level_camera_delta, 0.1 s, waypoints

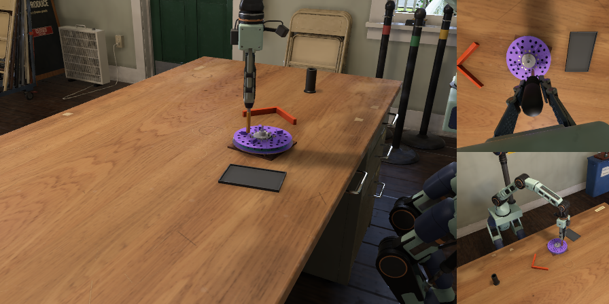R 58 350 1128, 0 100 0, -4 0 -100, 32. Base. Camera 509, 0 42 91, 100 -1 0

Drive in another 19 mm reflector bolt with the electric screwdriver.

R507501498501500499468 B500499500
